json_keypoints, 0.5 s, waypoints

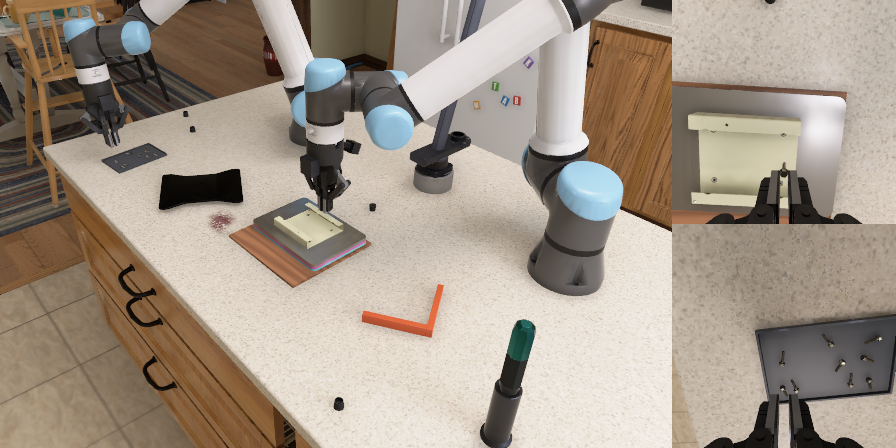R 585 -623 82, 0 17 -99, -100 1 1, 8. L 379 19 111, 0 0 -100, -8 100 0, 6. Camera 1036 817 761, -54 -62 -57, -76 65 1
{"right": {"points": [586.0, -643.7, 200.2, 599.3, -623.4, 81.9, 571.5, -623.1, 82.1]}, "left": {"points": [379.3, 19.1, 231.3, 377.8, 32.2, 111.4, 380.0, 6.4, 111.3]}}

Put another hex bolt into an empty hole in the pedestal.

{"right": {"points": [586.6, -643.2, 172.6, 600.8, -644.3, 52.6, 572.1, -641.1, 52.6]}, "left": {"points": [368.4, 17.3, 193.1, 367.8, 27.6, 73.2, 368.3, 7.2, 73.1]}}
